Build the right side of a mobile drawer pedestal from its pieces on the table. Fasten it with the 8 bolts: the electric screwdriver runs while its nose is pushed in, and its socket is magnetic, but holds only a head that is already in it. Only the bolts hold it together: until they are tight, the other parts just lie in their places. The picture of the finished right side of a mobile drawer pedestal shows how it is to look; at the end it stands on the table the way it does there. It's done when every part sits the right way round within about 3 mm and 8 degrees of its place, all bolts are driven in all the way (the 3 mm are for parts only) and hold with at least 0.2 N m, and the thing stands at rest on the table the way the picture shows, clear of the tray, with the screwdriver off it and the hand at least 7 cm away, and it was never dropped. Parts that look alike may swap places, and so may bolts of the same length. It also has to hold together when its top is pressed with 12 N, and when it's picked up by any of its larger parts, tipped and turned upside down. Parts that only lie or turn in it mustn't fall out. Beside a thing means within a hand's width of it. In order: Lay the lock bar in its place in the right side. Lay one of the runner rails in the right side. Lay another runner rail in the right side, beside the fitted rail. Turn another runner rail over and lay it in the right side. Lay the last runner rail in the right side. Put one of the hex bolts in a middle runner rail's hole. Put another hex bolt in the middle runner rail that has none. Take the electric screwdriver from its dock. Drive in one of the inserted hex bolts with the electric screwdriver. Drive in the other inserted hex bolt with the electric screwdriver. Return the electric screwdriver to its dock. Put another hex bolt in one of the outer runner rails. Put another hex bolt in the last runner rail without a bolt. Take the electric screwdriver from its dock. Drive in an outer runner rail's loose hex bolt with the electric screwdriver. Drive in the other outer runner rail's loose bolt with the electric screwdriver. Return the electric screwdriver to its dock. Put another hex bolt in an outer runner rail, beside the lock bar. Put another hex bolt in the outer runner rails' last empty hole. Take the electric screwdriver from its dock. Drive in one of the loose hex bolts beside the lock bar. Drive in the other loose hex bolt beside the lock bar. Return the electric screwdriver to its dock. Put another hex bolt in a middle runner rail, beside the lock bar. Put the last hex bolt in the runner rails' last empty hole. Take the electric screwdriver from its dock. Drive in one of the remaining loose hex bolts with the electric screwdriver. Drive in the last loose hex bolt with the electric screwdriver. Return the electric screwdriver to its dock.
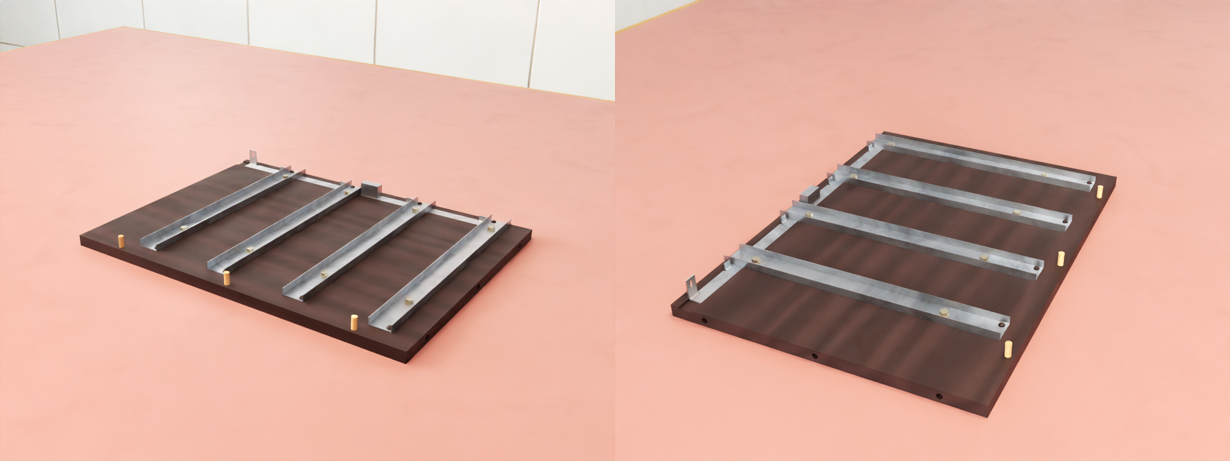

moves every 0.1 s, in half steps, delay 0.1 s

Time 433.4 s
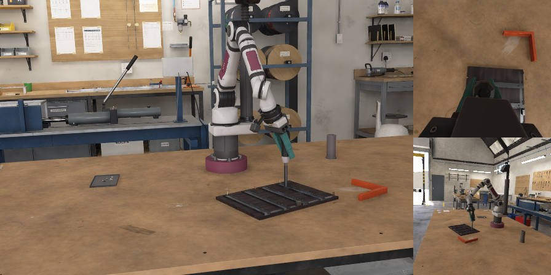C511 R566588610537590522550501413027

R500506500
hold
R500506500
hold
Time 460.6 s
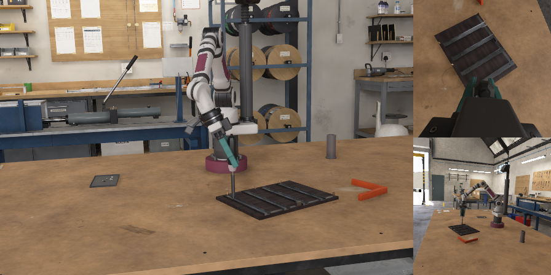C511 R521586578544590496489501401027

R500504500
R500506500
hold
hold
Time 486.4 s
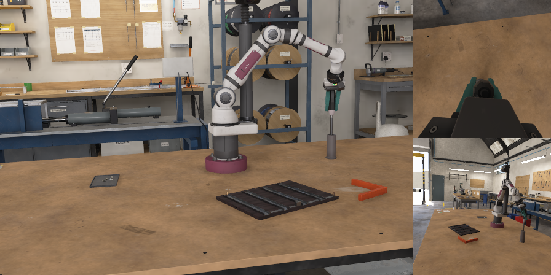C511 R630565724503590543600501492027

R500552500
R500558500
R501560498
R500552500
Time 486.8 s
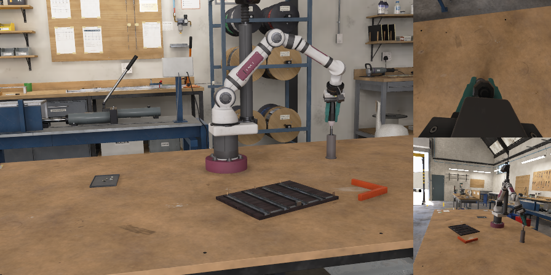C511 R630579724502590543600501492027

R500544500
R500532500
R500522500
R501512498
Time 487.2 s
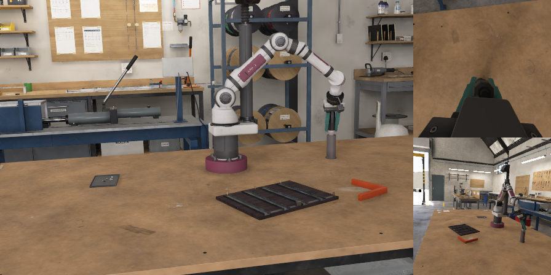C511 R630587724503590543600501492027

R498506499
hold
hold
hold
hold
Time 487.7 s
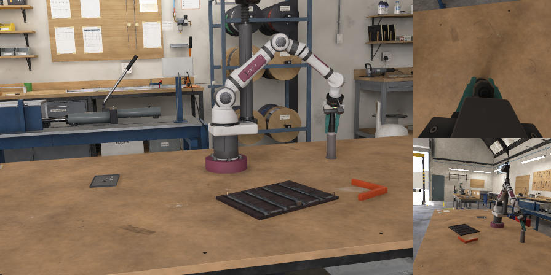C511 R630588724503590543600500492027

hold
R500500500500500500527
hold
hold
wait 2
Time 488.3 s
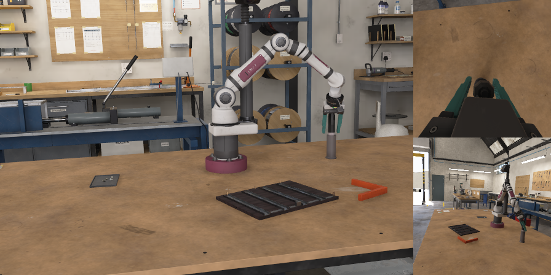C511 R630588724503590543600500492054

hold
R501498498
R500492494
R497480484
R498466471
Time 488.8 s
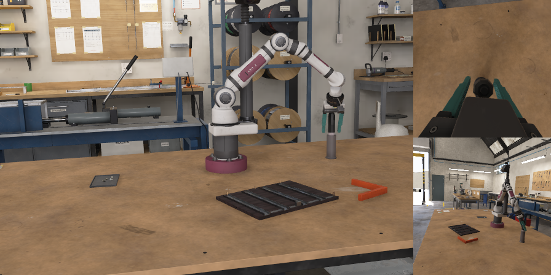C511 R630586722503590543600500492054

R496456464
R496454460
R496460464
R498470476
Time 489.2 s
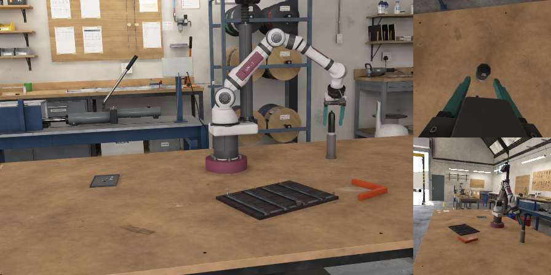C511 R629577715503590543600500492054

R499484487
R500494496
R501498498
hold
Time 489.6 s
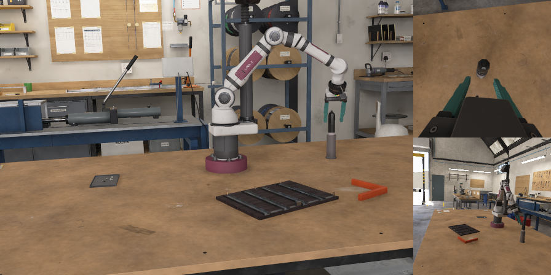C511 R629574713503590543600500492054

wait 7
R500498500
R500488500
R499474497
R499468485496504500500
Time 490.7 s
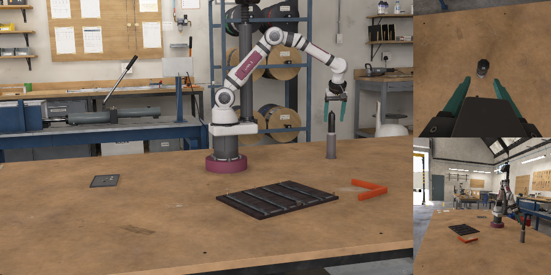C511 R629573712503590543600500492054

R500468466490508498503
R496482437482512497500
R493498410474516497495
R489504398472520496500
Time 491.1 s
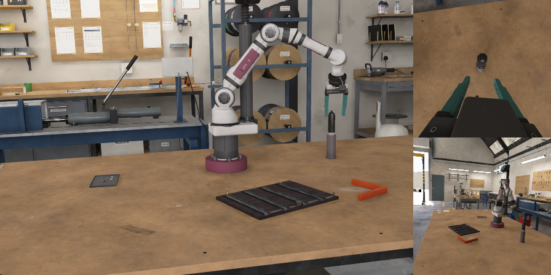C511 R629567704506593536599498487057

R484506394472520496492
R481508397470518495500
R476508399470518495500
R470506402472518496500
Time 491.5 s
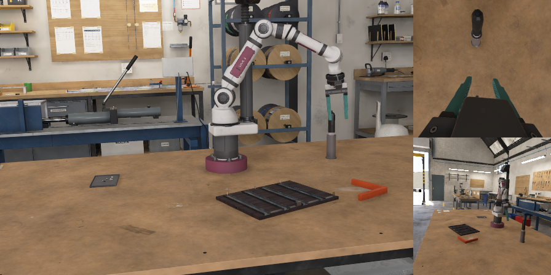C511 R626568682514598515596490474049

R468506403474518497500
R465508404475518499500
R464506408475516499496
R459506410475514497500
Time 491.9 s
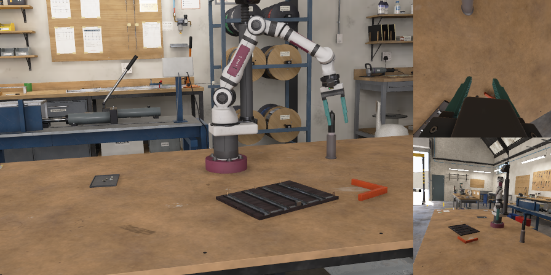C511 R620570660518598495591481464049

R455506413478516496500
R452506416479516499500
R449506419479514499500
R446508422482514497500
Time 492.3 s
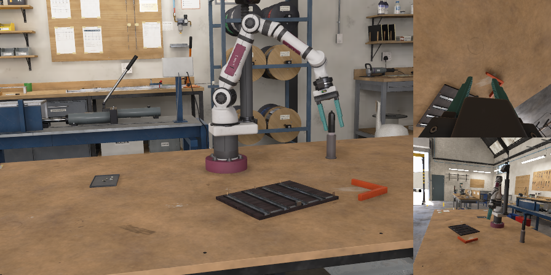C511 R610571638519595476586472457045

R442508425482514497496
R439508428484514498500
R438506430486514497495
R437506434488514498500
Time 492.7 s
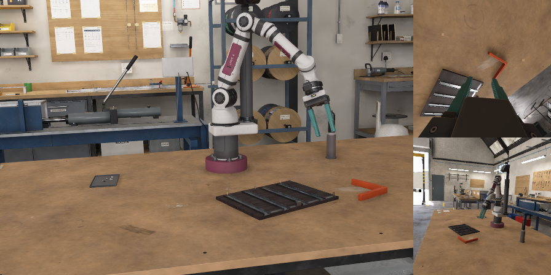C511 R599573624519591464581465453041

R434508437488514498500
R432508441489516496500
R431508445491516497497
R428508446493516495507
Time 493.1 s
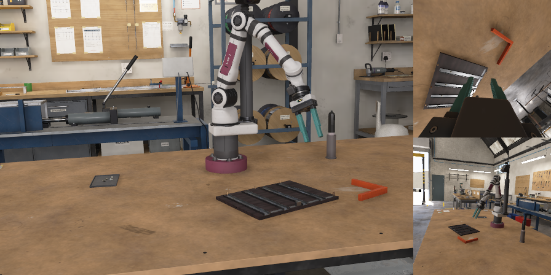C511 R585574610518588456574458447040

R425508449495516496500
R423508454495516496500
R424508457496516494500
R424508459498518495500
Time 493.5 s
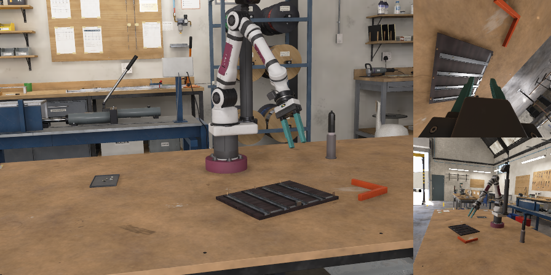C511 R569576598517585451566453441037

R420508462498518493496
R419508466498518493500
R418508467499520491500
R436508478500516494500
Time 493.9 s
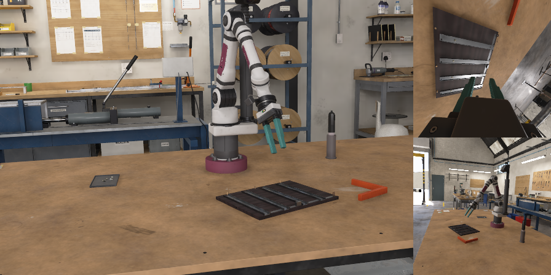C511 R553578589516584448555449434033

R467504492
hold
R500498500499502502503
hold
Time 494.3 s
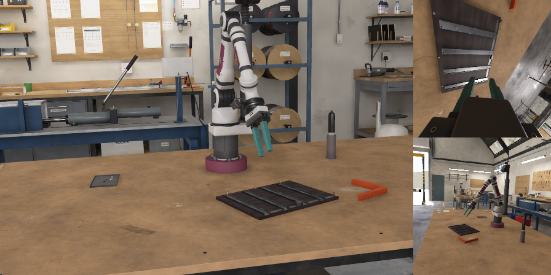C511 R544579586515584448549448430033

R500500500
R498500499498500499496
hold
hold
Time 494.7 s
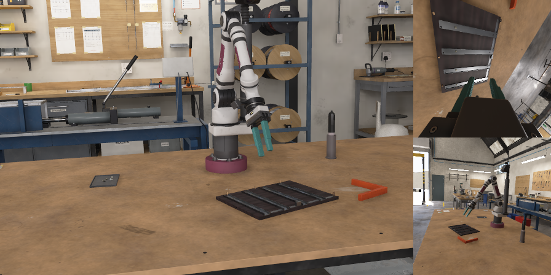C511 R544579586515584448549448430036

hold
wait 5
R502500501500500500500
hold
R500500500
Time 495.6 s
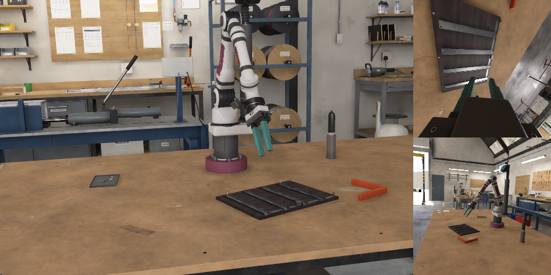C511 R544579586515584448549448430032

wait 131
R500500500500500500479
hold
hold
hold
hold
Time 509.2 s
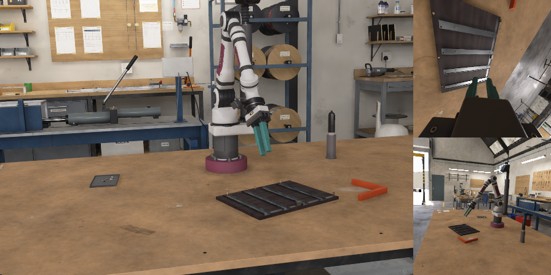C511 R544579586515584448549448430012

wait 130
R498498493
R493496478497502497500
R483492460496504492500
R467488439494506487500
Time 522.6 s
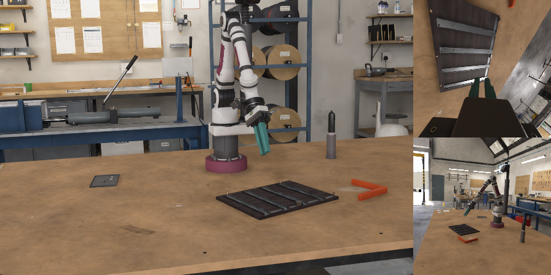C511 R543579583516583447547446430011

R448482421493506485500
R426480411494508483500
R399482411496510482500
R365488422498512482500
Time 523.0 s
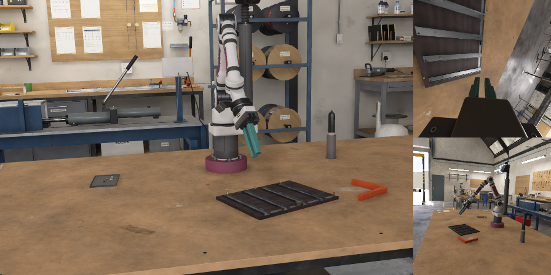C511 R533576568523579443538439430011

R332498442502514484500
R303510474507514486500
R277524513514516490500
R259536558524522494500
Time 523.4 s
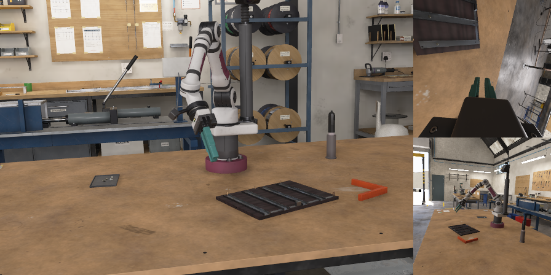C511 R492577556529578445522438425011

R250546604531528497500
R255552648537532499500
R272554684543536499500
R297550708545538500500
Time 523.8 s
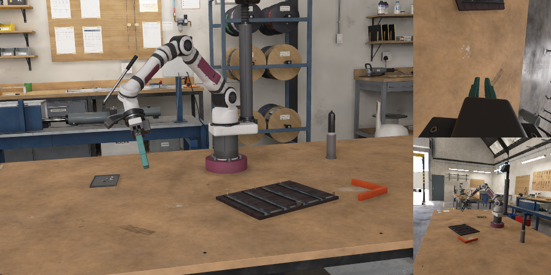C511 R439587581523588459503457410011

R332544717545536500500
R369536709542534501500
R402528690540532500500
R433518657534526500500
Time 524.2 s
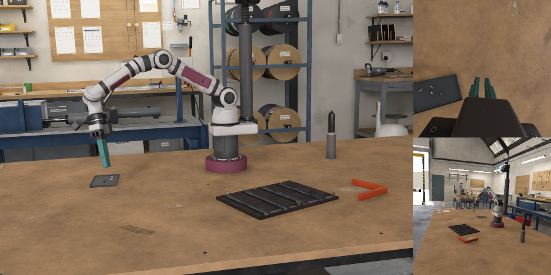C511 R408595620518596479481483403011

R458510614525518501500
R478506564515510501500
R491502524
hold
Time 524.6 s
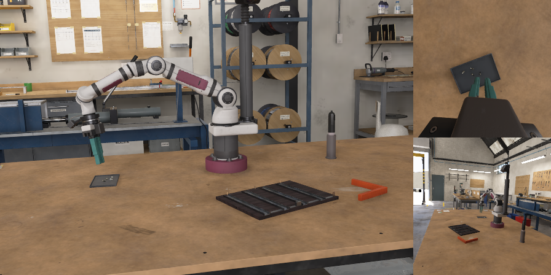C511 R397598645517598494467500406011

hold
R500500500
hold
R500502500
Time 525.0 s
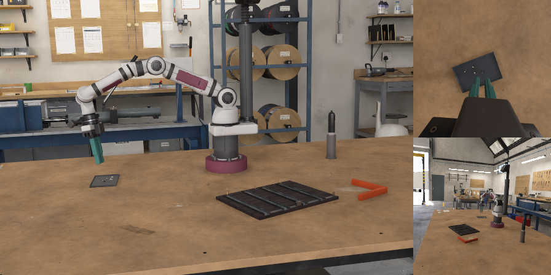C511 R397598646517598494467500405011

R500508500
R500516500
R500530500
R500544500
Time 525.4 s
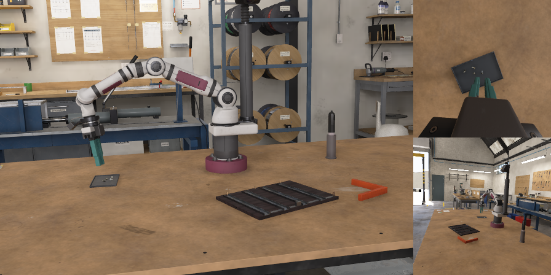C511 R397600646517598494467500405011

R500548500
R500546500
R500534500
R500522500
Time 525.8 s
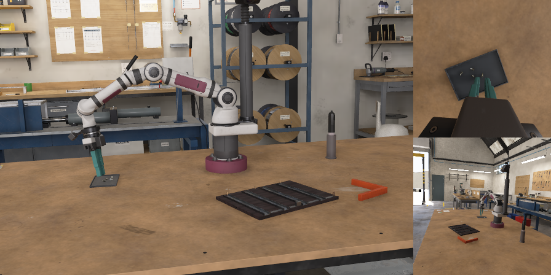C511 R397611646517598495467500405011

R500510500
hold
hold
hold
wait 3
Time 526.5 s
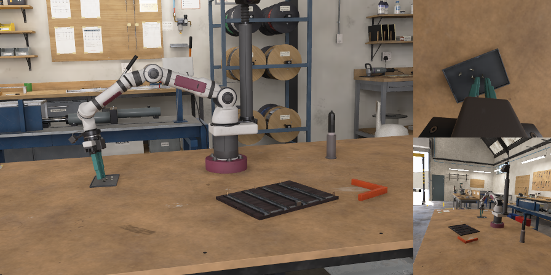C511 R397613646517598494467500405011

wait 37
R498502499502500501500
R498506499
R498508499502500501500
R498510499
R500510500
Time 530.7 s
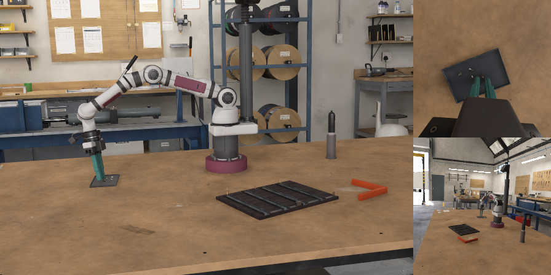C511 R397614646517599496467501405011

R500506500
R500504500
hold
R500502500500500500489
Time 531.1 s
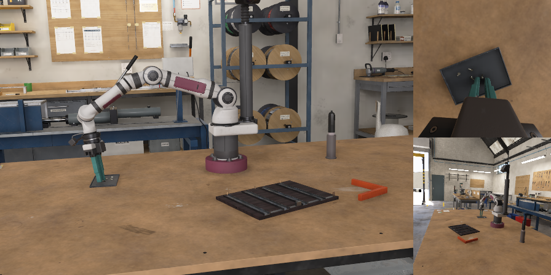C511 R397615646516599496467501406011

hold
hold
hold
hold
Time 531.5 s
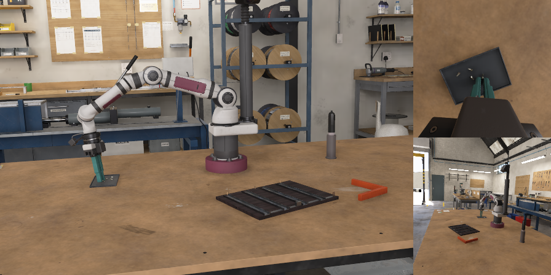C511 R397615646516599496467501406006

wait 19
R500502500500500500514
R500502500500500500506
hold
hold
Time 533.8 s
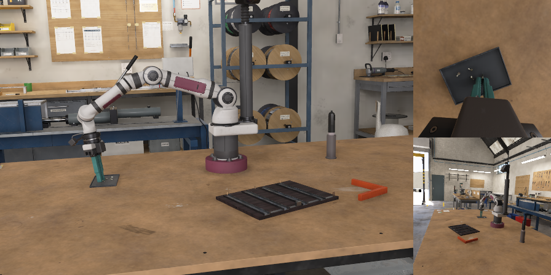C511 R396615646516599496467501406011

R500500500
R500498500
R500494500
R500490500
R500490500
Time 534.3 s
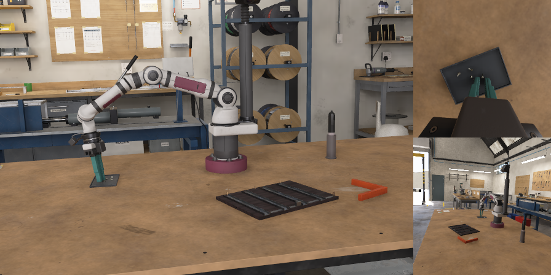C511 R396614646516599496467501406011

R500492500
R500494500
hold
hold
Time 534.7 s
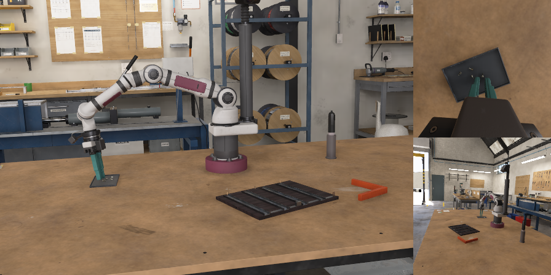C511 R396613646516599496467501405011

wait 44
R500500500500502500500
R503500499500506500500
R503500499498508499500
R502504501498508499500
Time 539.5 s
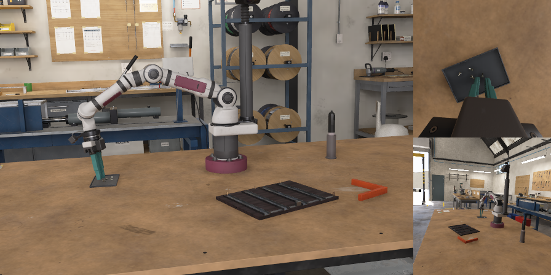C511 R397613646516599495465501406011

R502506501500508500500
R502508501
R500510500
R500508500
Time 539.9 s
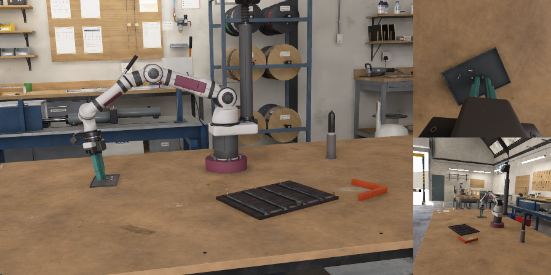C511 R397614646516599494460501408011

R500504500
R500504500
R500502500500500500488
hold
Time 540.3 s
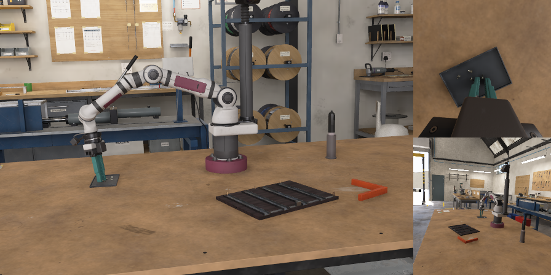C511 R397615646516599494461501408011

hold
R500502500
hold
hold
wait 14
